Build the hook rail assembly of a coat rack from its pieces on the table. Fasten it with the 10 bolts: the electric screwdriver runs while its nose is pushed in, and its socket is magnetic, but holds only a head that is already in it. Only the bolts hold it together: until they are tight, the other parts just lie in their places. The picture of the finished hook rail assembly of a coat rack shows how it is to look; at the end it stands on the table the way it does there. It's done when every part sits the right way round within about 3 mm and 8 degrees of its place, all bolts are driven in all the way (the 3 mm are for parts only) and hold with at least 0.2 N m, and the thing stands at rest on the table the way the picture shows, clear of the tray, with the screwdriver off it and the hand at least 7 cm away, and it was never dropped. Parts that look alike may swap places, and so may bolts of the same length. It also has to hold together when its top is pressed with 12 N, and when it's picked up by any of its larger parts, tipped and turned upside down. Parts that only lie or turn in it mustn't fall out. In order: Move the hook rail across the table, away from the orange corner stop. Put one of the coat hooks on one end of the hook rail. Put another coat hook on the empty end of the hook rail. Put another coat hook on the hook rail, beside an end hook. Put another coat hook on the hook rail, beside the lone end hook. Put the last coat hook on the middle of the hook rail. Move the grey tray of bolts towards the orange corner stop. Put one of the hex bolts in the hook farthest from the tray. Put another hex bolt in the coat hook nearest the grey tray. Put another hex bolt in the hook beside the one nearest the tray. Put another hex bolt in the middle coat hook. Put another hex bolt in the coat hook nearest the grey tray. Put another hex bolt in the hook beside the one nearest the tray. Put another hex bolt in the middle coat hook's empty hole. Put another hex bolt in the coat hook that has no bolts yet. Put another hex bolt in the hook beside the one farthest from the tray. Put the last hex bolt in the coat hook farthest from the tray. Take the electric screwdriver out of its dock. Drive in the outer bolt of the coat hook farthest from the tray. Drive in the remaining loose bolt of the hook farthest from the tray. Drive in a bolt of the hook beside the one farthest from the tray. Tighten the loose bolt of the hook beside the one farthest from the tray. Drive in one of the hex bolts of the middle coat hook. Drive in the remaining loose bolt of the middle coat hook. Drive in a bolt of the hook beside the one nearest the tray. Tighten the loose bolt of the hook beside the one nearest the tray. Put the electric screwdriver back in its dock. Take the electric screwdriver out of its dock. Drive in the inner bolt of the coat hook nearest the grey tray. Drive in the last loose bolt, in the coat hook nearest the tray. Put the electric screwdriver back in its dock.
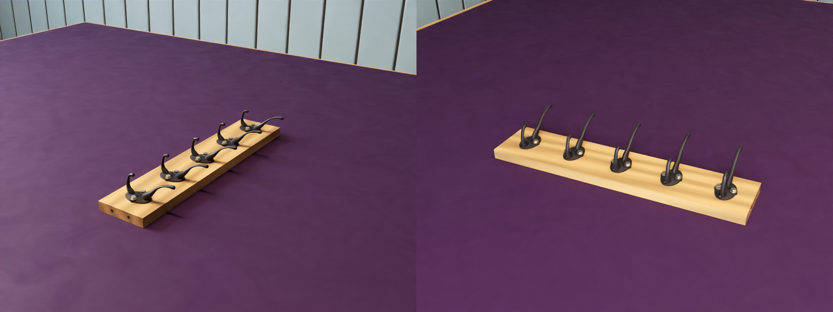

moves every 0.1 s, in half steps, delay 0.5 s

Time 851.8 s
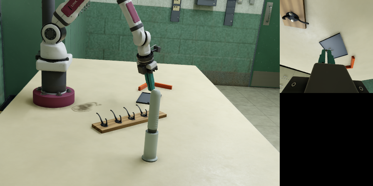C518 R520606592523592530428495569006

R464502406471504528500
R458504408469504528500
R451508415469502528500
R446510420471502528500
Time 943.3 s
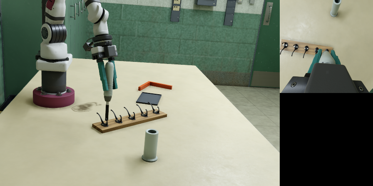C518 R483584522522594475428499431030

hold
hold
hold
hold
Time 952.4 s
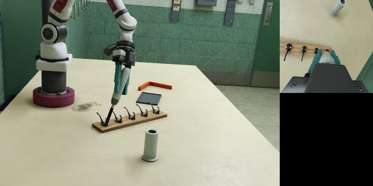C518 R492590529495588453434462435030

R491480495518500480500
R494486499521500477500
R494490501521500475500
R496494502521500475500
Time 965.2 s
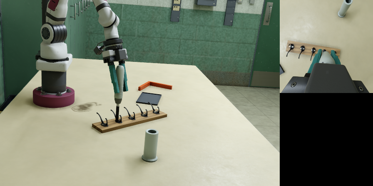C518 R492588529523594476428500430030

R477506481514500482500
R480508484514500484500
R484508486512500486500
R487508490511500489500
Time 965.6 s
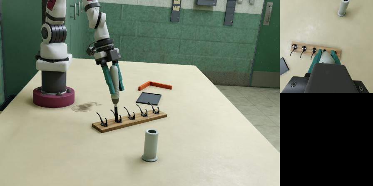C518 R488587526532593483428512432029

R491506491509500489500
R495498495505500493500
R502490500502498498500
R509482509494498503500
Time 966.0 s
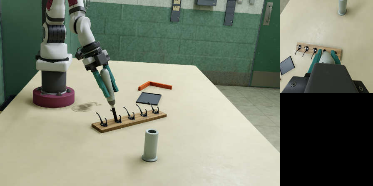C518 R484588522545589494431531434030

R515478520489498509500
R522480530486498516500
R526486533484498520500
R531490534483498524500
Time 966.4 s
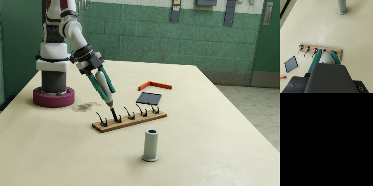C518 R481589520552585501434541437030

R534492532481500525500
R535494526480502521500
R498500498502500498500
hold
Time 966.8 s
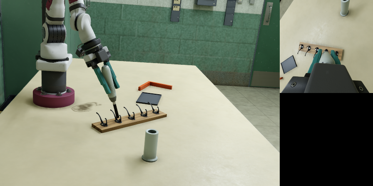C518 R485585525545589494432529433029

hold
hold
hold
R498498500
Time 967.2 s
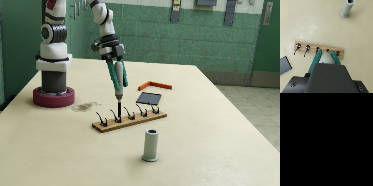C518 R492584531530594482429509430029

hold
hold
hold
hold
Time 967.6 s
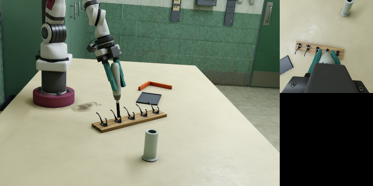C518 R490585529535593486430516430030

hold
hold
R500498502500500502500
R507496507497500504500
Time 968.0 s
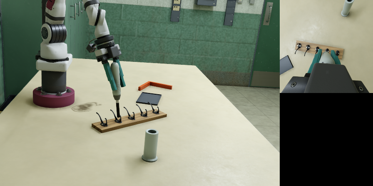C518 R489585529535593486430516431030

R514494514493502509500
R518496516488502514500
R519496510486502516500
R517496504489502511500
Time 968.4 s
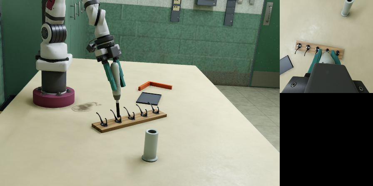C518 R489585529534593486430516431030

R512496499493500505500
R506496499
hold
hold
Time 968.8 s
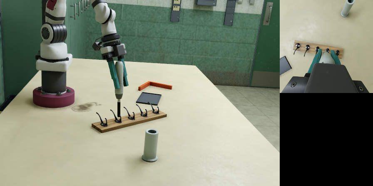C518 R492584532528594481428507430030

R500500500
hold
hold
hold
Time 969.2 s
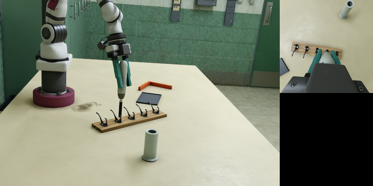C518 R495584532523594475428499431030

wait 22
R500500500
R500502498500500502500
R500504496
R502504498
R502504500
R500504500
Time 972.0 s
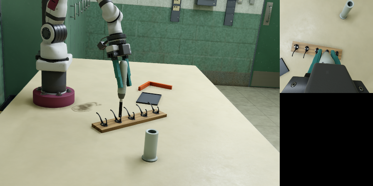C518 R495584532523594475428499430030

R500504500
R500504500
R498506502
R498506500
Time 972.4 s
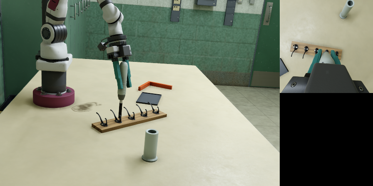C518 R495585532522594475428499431030

R498506502
R498508502
R498508502
R498510502
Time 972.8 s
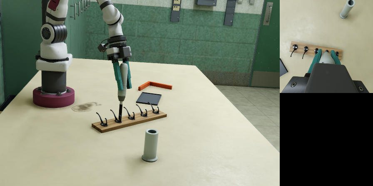C518 R495586532522594475428499430030

hold
R498510502
hold
R498508500
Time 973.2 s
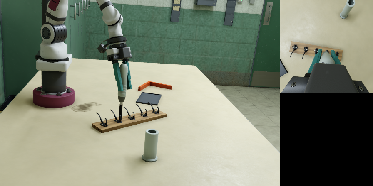C518 R495587532523594475428499430030

hold
hold
hold
hold
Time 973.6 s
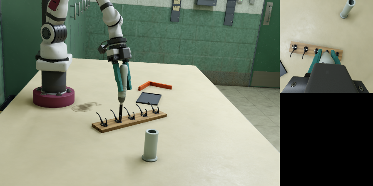C518 R495587532523594475428499430030

hold
hold
hold
hold
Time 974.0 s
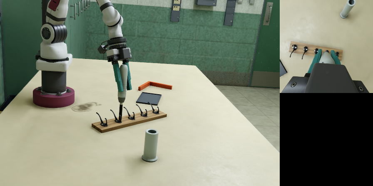C518 R495587532523594475428499430030

hold
hold
hold
hold
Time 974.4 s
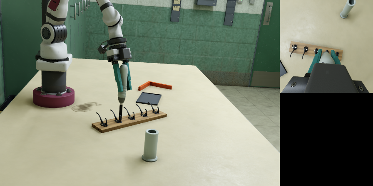C518 R495587532523594475428499430030

hold
hold
hold
hold
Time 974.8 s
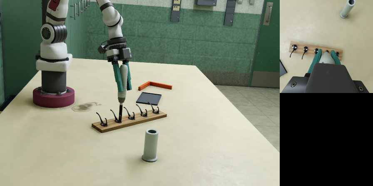C518 R495587532523594475428499430030

hold
hold
hold
hold
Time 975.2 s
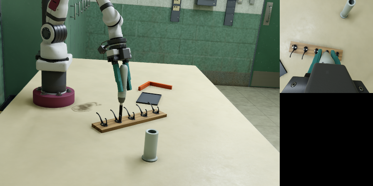C518 R495587532523594475428499430030

hold
hold
hold
hold
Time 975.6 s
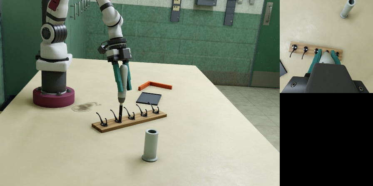C518 R495587532523594475428499430030

hold
hold
hold
hold
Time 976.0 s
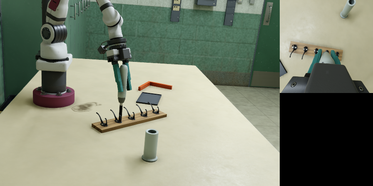C518 R495587532523594475429499430030

hold
hold
hold
hold
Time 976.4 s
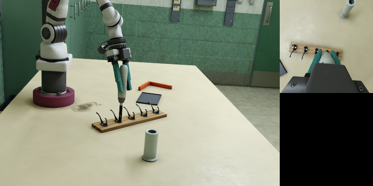C518 R495587532523594475428499430030

hold
R500504504
R505500507499500504500
R510498513497500508500
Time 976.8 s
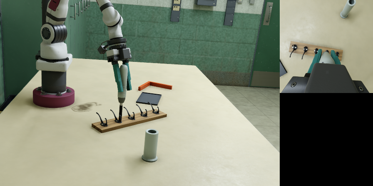C518 R495587532523594475428499430030

R514502516494500513500
R521502520490500515500
R523504519486498516500
R522506517486498516500
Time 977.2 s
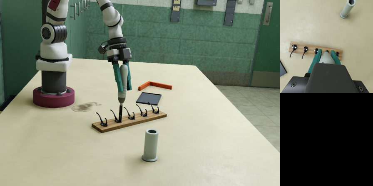C518 R495587532522594474428498430030

R520506518486500516500
R520508518486500514500
R520510514488500514500
R517508510489500511500
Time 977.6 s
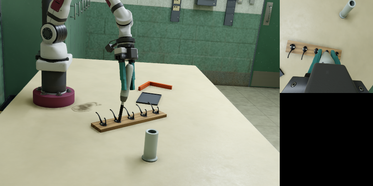C518 R499587535510594466429483431030

R513504508491498507500
R509500505495498505500
R504490500
R498482496501500496500
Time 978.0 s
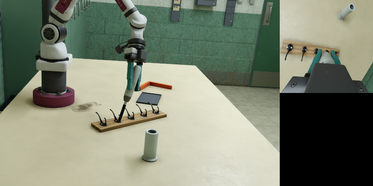C518 R503589539497589455433465435030

R491478495507502489500
R489478493512502482500
R492480497517500478500
R494486501521500477500
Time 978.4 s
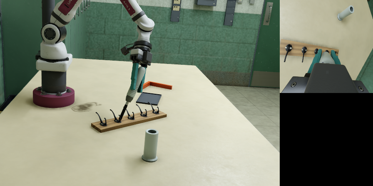C518 R505590540492586450436457437030

R498492500521500475500
R498494500519500475500
R500494504517500478500
R500496504514500484500
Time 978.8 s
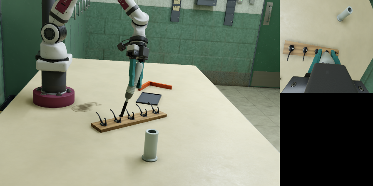C518 R503585539500590456431468435029

R502498502507500493500
hold
R502498500500500500500
hold
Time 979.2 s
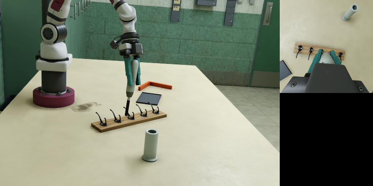C518 R503584539517594470428491431029

hold
hold
hold
hold
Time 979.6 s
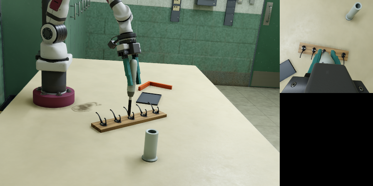C518 R503583539522594474428498431030

hold
hold
hold
hold
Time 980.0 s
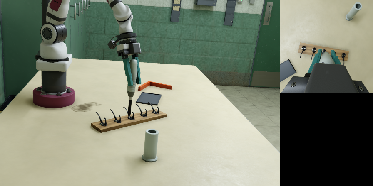C518 R503583539522594474428498431030

hold
hold
hold
hold
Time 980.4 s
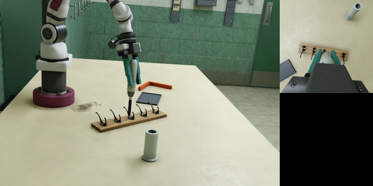C518 R503583539522594474428498431030

hold
hold
hold
hold
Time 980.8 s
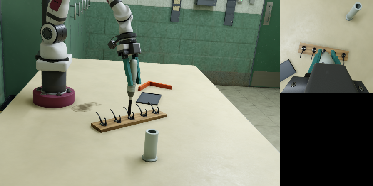C518 R503583539522594474428498431030

hold
hold
hold
hold
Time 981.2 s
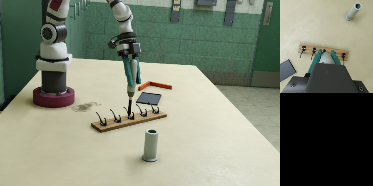C518 R503583539522594474428498431030

hold
hold
hold
hold
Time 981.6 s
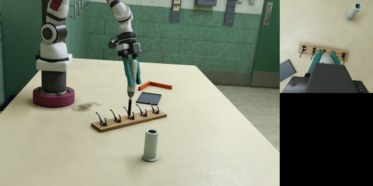C518 R503583539522594474428498431030

hold
hold
R500500500
R502502500
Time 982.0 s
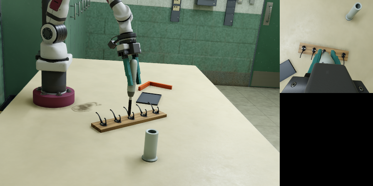C518 R503583539522594474428498431030

R504504500
R504506500
R502506500
R500506500
R500506502
R500506502
R500508500
R498510500
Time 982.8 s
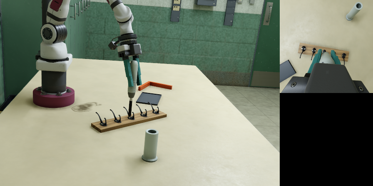C518 R504584539522594474428498431030

R498510500
R498510500
R500512500502500500500
R500512502
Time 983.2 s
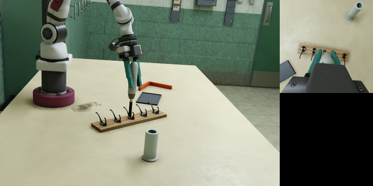C518 R504585539522594474428498431030

R500514500
R500510500
hold
R500512500
